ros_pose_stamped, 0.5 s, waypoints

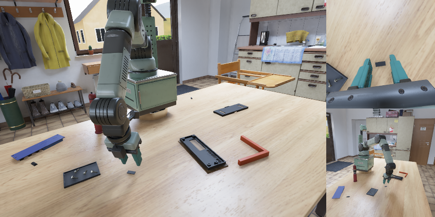R 400 -313 813, -22 26 -94, 76 65 1, 42. Camera 888 -491 1195, -78 50 -37, 56 82 -6
pose: {position: {x: 0.3996, y: -0.3130, z: 0.8126}, orientation: {x: -0.409, y: -0.896, z: -0.075, w: 0.158}}
gripper: {position: 0.0416}

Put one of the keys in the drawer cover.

pose: {position: {x: 0.3973, y: -0.3166, z: 0.7913}, orientation: {x: -0.413, y: -0.894, z: -0.072, w: 0.159}}
